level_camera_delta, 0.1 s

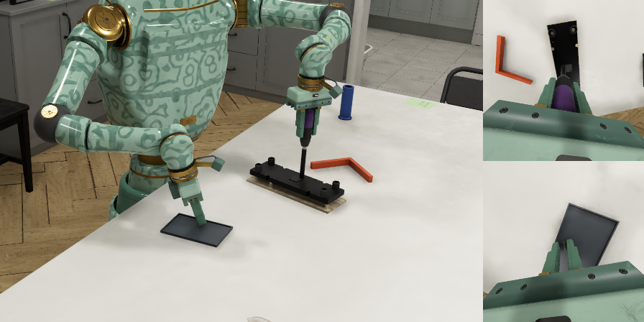R -62 829 1450, 30 95 7, 18 1 -98, 15. L 200 674 1653, 0 100 0, -87 0 -50, 30. Base. Camera 851, 2 42 91, 100 -5 0

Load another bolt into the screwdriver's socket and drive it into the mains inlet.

R500502500500500500500 L500504500500500500470 B500500500
